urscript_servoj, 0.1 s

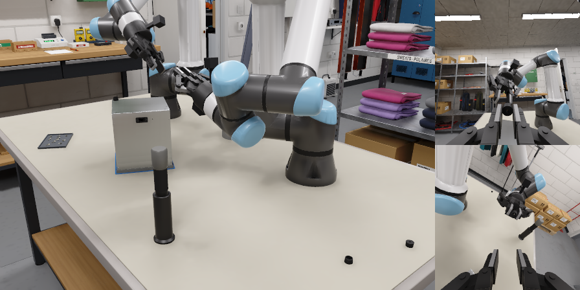R joints 28 1 117 156 45 107, 388 102 1089, 5 83 -56, 87 24 43, 28. L joints -32 8 124 10 37 -28, 379 233 1077, -3 -95 32, -100 1 -4, 16. Camera 964 1124 1275, -58 -74 -35, -79 62 0
servoj([0.4959, 0.0220, 2.0421, 2.7184, 0.7929, 1.8620]) # right
rq_move(172) # right
servoj([-0.5508, 0.1349, 2.1596, 0.1766, 0.6499, -0.4923]) # left
rq_move(209) # left

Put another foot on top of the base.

servoj([0.5079, 0.0890, 2.0356, 2.8702, 0.7026, 2.1507]) # right
servoj([-0.5329, 0.1436, 2.1675, 0.1276, 0.6273, -0.5156]) # left
rq_move(255) # left
